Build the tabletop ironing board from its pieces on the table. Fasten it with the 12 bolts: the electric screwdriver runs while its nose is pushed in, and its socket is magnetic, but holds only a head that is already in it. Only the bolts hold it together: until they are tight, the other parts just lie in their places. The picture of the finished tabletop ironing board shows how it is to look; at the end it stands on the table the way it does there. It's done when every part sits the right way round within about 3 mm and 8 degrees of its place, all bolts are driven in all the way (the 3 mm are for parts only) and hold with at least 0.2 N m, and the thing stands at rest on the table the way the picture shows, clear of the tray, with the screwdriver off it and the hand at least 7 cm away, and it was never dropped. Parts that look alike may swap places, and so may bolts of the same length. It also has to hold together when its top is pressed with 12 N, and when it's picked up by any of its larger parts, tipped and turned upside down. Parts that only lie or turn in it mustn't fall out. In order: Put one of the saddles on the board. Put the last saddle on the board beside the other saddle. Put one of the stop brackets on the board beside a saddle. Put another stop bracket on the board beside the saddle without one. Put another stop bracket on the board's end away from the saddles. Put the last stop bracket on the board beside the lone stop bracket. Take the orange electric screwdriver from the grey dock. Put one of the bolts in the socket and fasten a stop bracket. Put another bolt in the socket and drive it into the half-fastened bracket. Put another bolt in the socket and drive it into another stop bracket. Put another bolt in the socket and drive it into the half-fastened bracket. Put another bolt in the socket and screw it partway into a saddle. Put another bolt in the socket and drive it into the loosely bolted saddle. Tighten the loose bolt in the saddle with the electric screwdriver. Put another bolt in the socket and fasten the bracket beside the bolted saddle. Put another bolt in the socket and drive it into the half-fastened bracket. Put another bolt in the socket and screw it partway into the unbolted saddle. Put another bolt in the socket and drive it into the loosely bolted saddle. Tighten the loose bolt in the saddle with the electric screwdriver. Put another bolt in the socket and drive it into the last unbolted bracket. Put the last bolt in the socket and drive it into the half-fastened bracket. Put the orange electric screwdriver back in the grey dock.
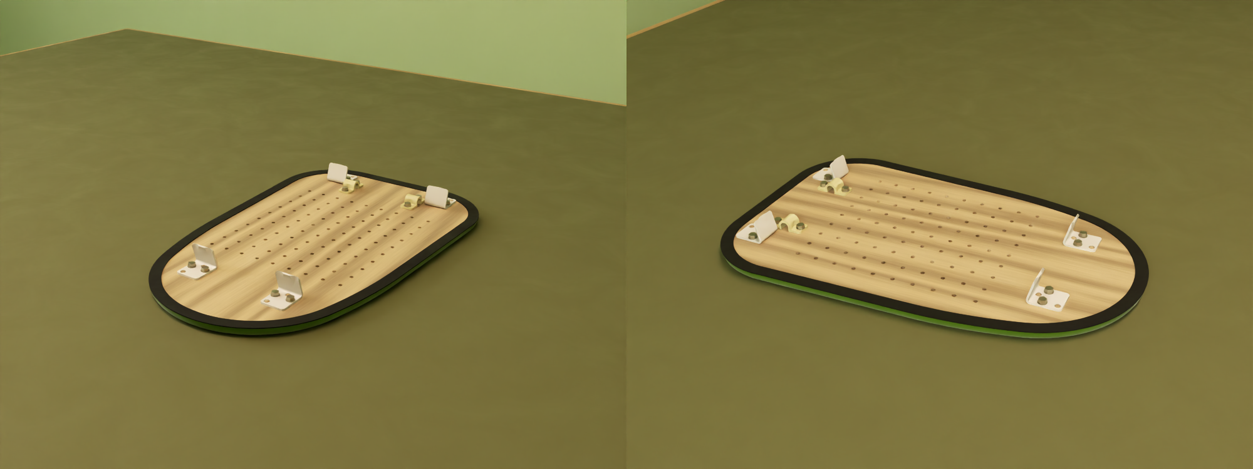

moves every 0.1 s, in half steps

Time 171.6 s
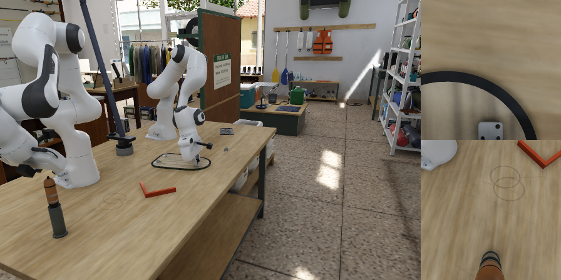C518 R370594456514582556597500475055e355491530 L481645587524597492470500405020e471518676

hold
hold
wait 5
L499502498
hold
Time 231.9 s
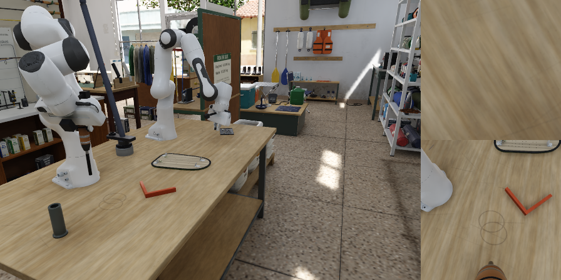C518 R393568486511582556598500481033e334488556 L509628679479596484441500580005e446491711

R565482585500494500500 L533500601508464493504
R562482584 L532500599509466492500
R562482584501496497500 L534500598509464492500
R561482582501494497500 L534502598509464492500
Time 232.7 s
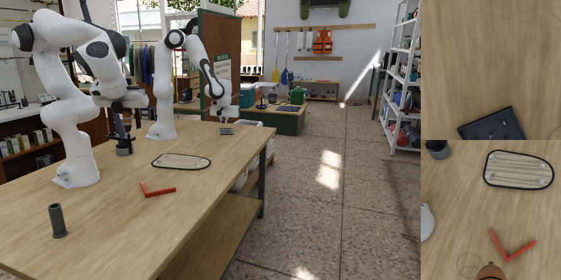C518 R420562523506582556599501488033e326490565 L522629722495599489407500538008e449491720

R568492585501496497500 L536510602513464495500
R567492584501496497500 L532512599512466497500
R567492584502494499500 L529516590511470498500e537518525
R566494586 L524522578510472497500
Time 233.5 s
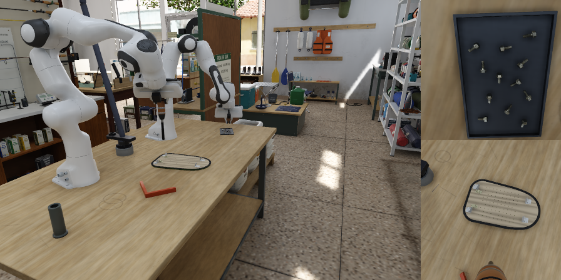C518 R447561559502582557600500496033e335488563 L532639751499600500400499502008e465499727

R566500586502496499500 L502522499
R567502584502496499500 L499510498
R559504574501496497500
R549504562501496497500
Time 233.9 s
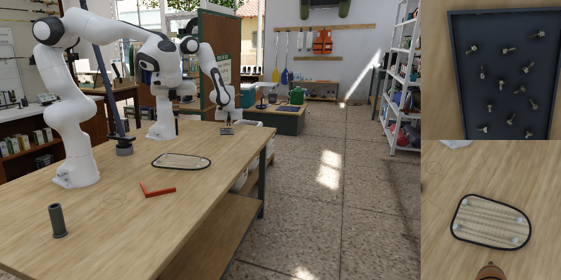C518 R461561577500582557600501499033e346487561 L532642751500600500400500503008e468501727

R539502547
R529502534
R518500520502500499500
hold
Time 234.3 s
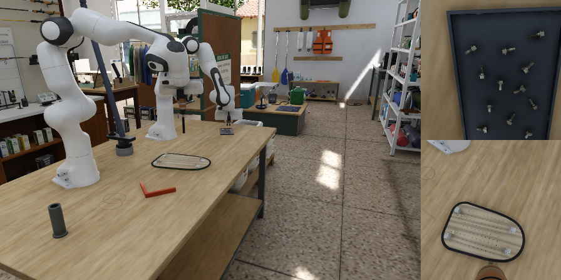C518 R467562585500582557600500500033e351487561 L532642751500600500400500503008e468501727

R503498498500500500500
hold
hold
hold
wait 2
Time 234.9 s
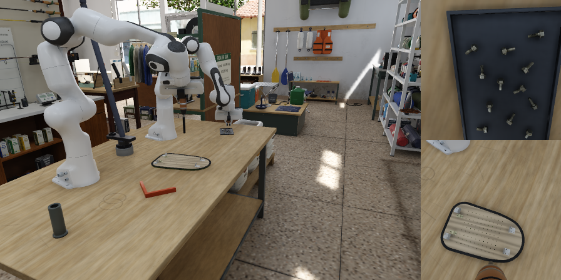C518 R467562585500582557600500500033e352487560 L532642751500600500400500503008e468501727

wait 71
L500506500500498500500
L500520500500494500500
L500532500500492500500
L500532500
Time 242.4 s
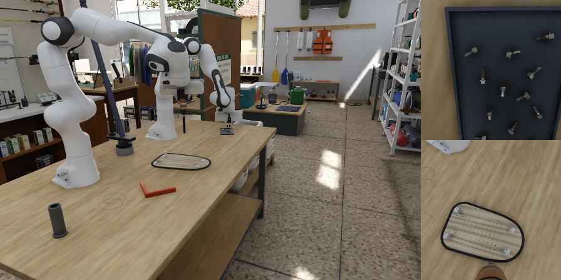C518 R467562585500582557600500500033e352487560 L532645751500600500400500499008e471503728

L500524500500498500500
L502514499
L502508499
L500506500
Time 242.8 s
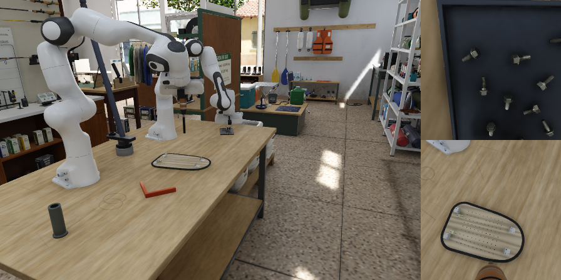C518 R467562585500582557600500500033e352487560 L532649751500600500400500498008e474505728

L500506500
L500504500
L500504500
L500504500
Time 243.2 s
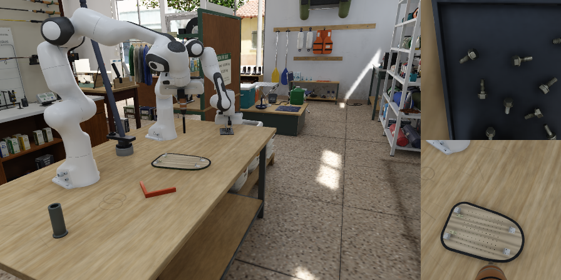C518 R467562585500582557600500500033e352487560 L532650751500600500400500498008e475506729

L500504500
L500502500
L500502500
L500502500
L500504500
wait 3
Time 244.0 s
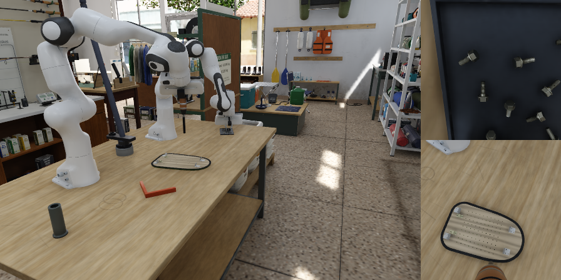C518 R467562585500582557600500500033e352487560 L532651751500600500400500498008e475506729

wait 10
L500502500
L500500500
hold
L499498498
hold
hold
hold
hold
hold
hold
L500500500500500500497
hold
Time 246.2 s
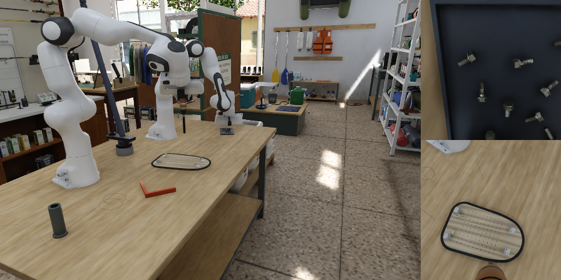C518 R467562585500582557600500500033e352487560 L532651751500600500400500498008e475506729

hold
hold
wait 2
L502502499
hold
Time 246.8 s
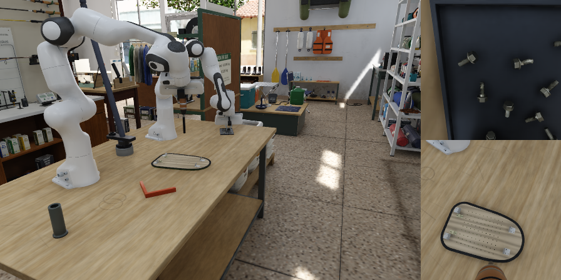C518 R467562585500582557600500500033e352487560 L532651751500600500400500498002e475506729

L500502500
hold
L498504501
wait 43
R500488500 L500490500
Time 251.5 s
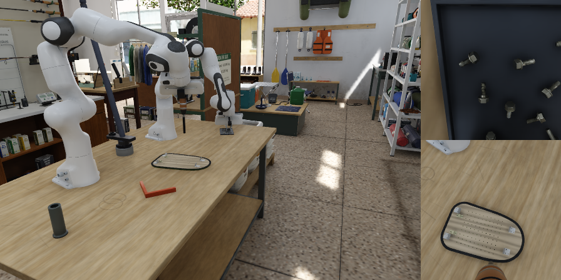C518 R467562585500582557600500500033e352487560 L532651751500600500400500498002e475506729

R500470500 L500468500
R507468519500496500500 L496446486496502500500
R515484547500492500500 L490434462488506500500
R524508569500488500500 L478440434481510499500
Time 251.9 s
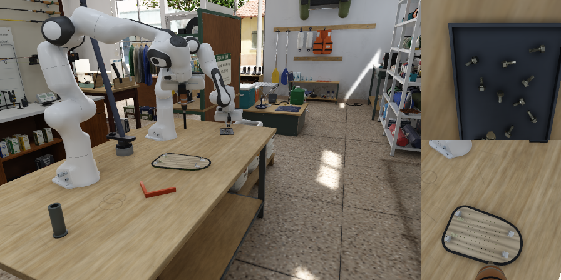C518 R469557589498582557600500503033e353487561 L531641747500600496400500500002e466500727

R527520575500486500500 L471454413473512502500
R524526569500488500500 L464468401470514504500
R521522560502492499500 L462470399468516505500
R517516546502494499500 L461470398468516505500
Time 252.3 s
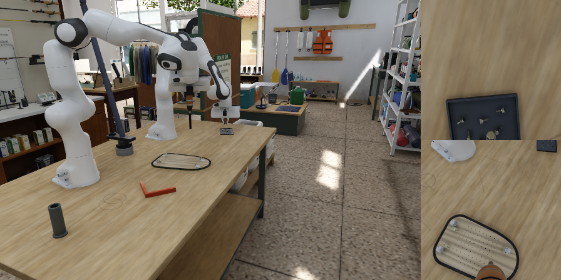C518 R474562604493582557599501512033e363488560 L524633728498597476401500510002e455493724

R512510532500496500500 L464470398468516505500
R507504519499498498500 L463470396467516507500
L463472396468516509500
R500500500 L463474396468516509500
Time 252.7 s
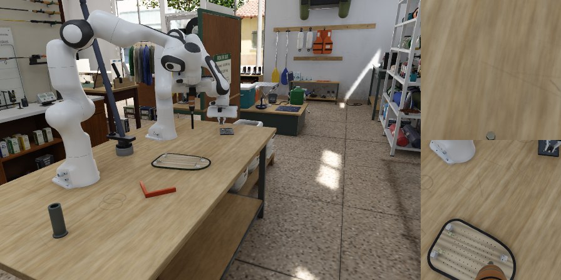C518 R475564609492582556599500514033e366489560 L516627706490589456402500522002e447490720

L463474396467516510500
L463476396467516510500
L463476396468516512500
L463478396468516512500
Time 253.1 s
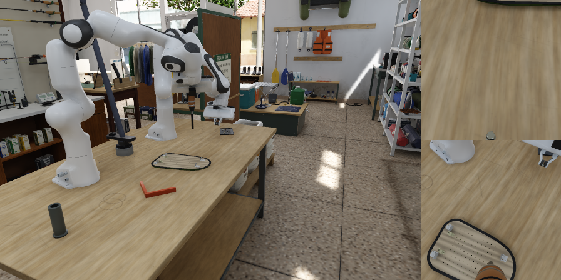C518 R475564609492582556599500514033e366489560 L508622684478576439406500533002e445490717

L462480397469516514500
L462482397469516514500
L463482396469514514500
L462484395470514515500
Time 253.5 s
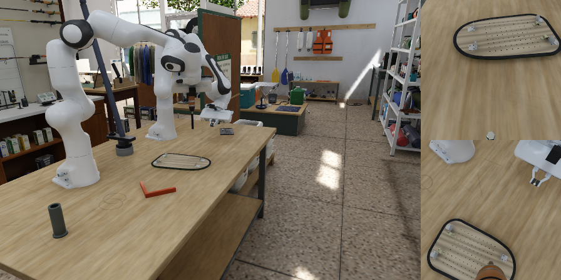C518 R475564609492582556599500514033e366489560 L501618665466561429410500543002e449491714

L462484395471516517500
L462486395471516517500
L461488396471516517500e557528490
L461490400472514519500
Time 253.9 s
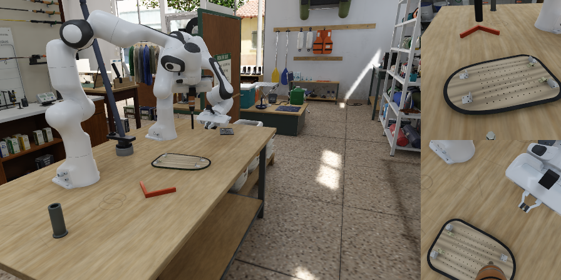C518 R475564609492582556599500514033e366489560 L492615640450539423416499554002e459495711

L463492404473514518500
L465494407478512517500
L464494414481510515500
L465496428485506511500
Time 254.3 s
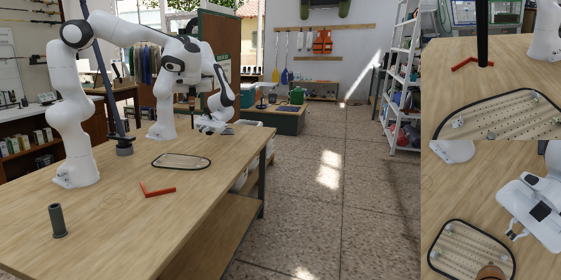C518 R475564609492582556599500514033e366489560 L484613620439519423422499562002e470503707

L465498439492504507500
L467500455
L473500465498500501500
L484502479
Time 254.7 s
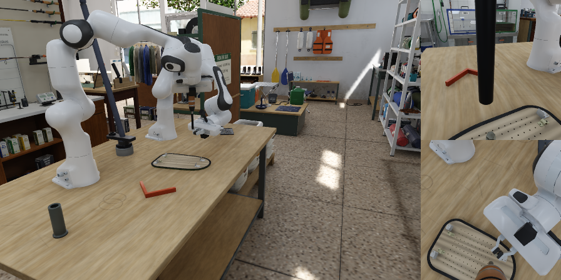C518 R475564609492582556599500514033e366489560 L478613610436515424423499564002e472505703

hold
hold
L498500501
hold
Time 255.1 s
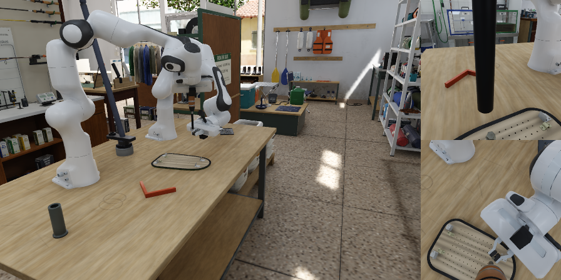C518 R475564608492582556599500514033e366489560 L477613609437514424423499564002e472506702

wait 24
R501500502
R501504506
R504510511
R504512511
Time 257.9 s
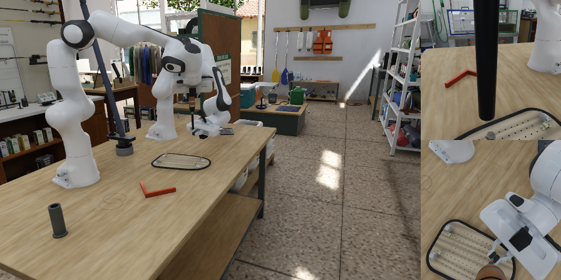C518 R476565610492582556599500514033e366489560 L477613609437514424423499564002e472505702

R502512508
R500508504 L500498500
R499508503
R500506500
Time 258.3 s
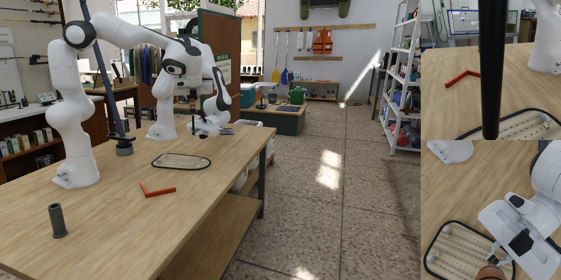C518 R476567611492582556599500514033e368489560 L477613609437514424423499564002e472505702

R500506500
R500506500
R500508500
hold
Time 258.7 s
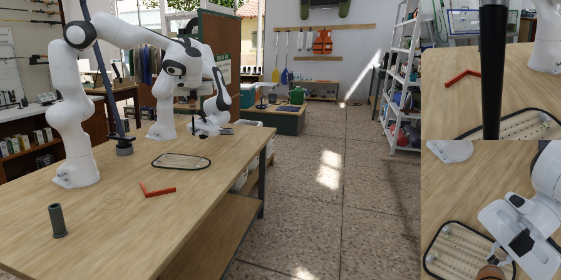C518 R476568611492582556599500514033e368490560 L477613609437515424423499564003e472505702

R499504498
R499506498
R499510498
R499512498
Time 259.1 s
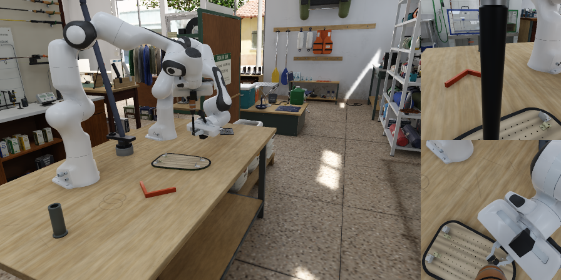C518 R476569611492582557599500514033e368490560 L477613609437515424423499564002e472505702

R497512499 L500498500497500502500
L500496500491500508500
R500506500 L502496499486500512500
R501506502 L502496499485500511496
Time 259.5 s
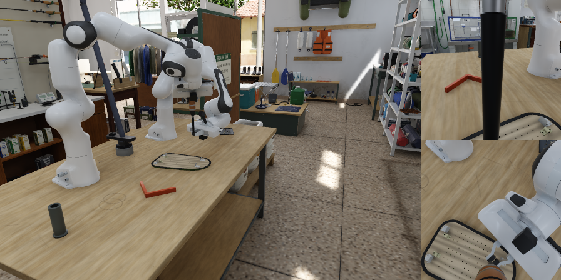C518 R476569611492582556599499514033e368490560 L477613609436508424423499564003e476508703

R501506502 L499496498487498510500
R501500502
R500496500 L500498500498500504509
R498498501 L500496500500500500509
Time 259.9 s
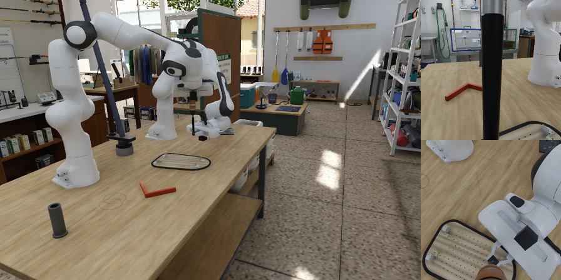C518 R476569611492582556599500514033e368490560 L477613609436500423423499564001e479511703

L500498500500500500500
hold
hold
hold
hold
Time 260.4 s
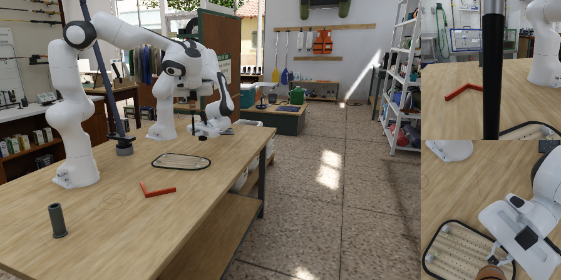C518 R476569611492582556599500514033e368489560 L477613609436500423423499564002e479511703

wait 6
L500498500500500500516
hold
hold
hold
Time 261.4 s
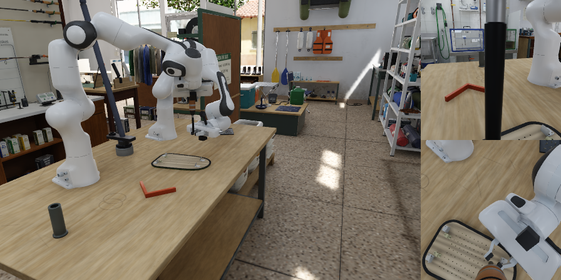C518 R476569611492582556599500514033e368490560 L477613609436500423423499564018e478511703

R502496499
R502488499
R500480500
R500476500
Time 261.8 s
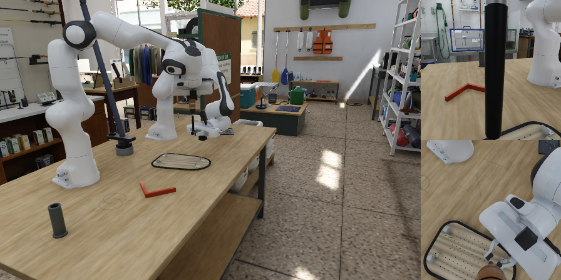C518 R476567611492582556599500514033e368489560 L477613609436500423423499564018e478511703

R500478500
R499486498
hold
hold
hold
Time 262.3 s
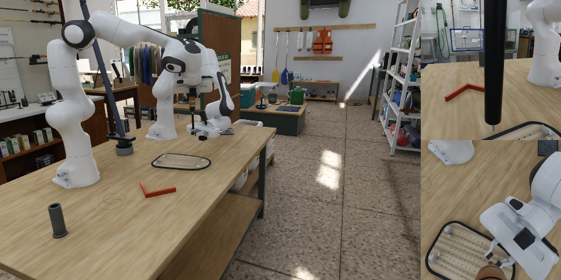C518 R476564611492582556599500514033e366489561 L477613609436500423423499564018e478511703

hold
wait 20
L498514501
L497536499
R504508491501498502500 L496562500503498498500
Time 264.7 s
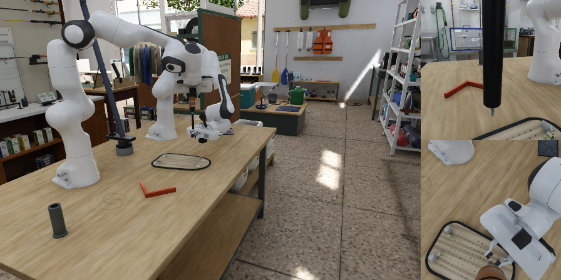C518 R476565611492582556599500514033e367489561 L476618608436501423423499564018e481513703

R509522479 L493580500509492495497
R512542461502498503500 L486576499518482487509
R516558447 L476558498531472478500
R519570433502500503500 L468538497542464473497
